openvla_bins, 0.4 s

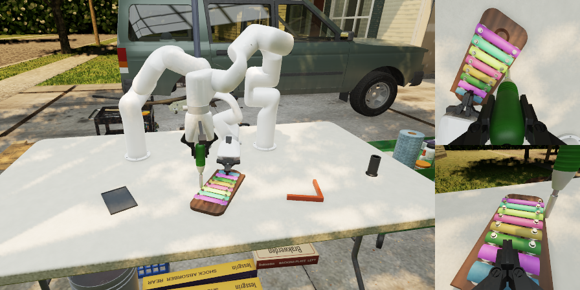R 42 101 1129, -11 69 -72, -99 -4 11, 0. L -64 22 985, 1 92 40, -98 8 -15, 35. Camera 1360, 0 -91 -41

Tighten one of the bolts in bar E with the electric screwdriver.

128 128 128 128 128 128 0 129 127 128 128 128 128 0
